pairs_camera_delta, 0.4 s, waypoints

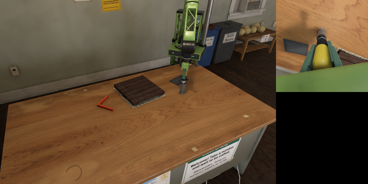R 351 -110 1473, 1 83 55, -33 52 -79, 33. Base. Camera 876, -1 -83 -56

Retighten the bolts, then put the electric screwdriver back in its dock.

position x=+0 y=+8 z=+6 grip=-32
